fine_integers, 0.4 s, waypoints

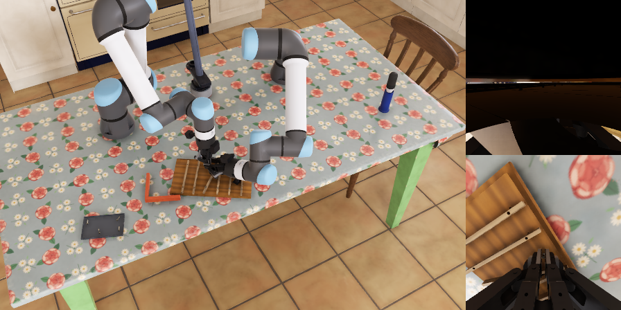R 446 -155 802, 0 0 -100, -48 87 0, 4. L 464 -145 798, -81 -45 -38, 48 -88 0, 30. Camera 1603 -565 2151, -62 28 -73, 42 91 -1
44557,-15502,80217,-7849,30365,39,425,46370,-14501,79779,23209,5956,-15622,2963

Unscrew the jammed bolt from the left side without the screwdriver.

44644,-15490,79816,-7759,30383,45,43,46279,-14520,79781,23198,5972,-15615,1958
